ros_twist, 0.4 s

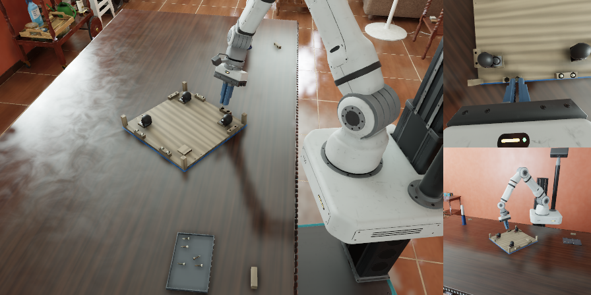R 371 -369 50, 25 28 -93, 68 -74 -4, 6. Base. Camera 486 645 776, -7 -73 -68, -99 10 0

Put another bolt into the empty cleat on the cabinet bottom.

twist: {linear: {x: 0.000, y: -0.003, z: -0.021}, angular: {x: 0.01, y: 0.01, z: 0.02}}
gripper: {position: 0.005}
cmd_vel: {linear: {x: 0.000, y: 0.000}, angular: {z: 0.000}}
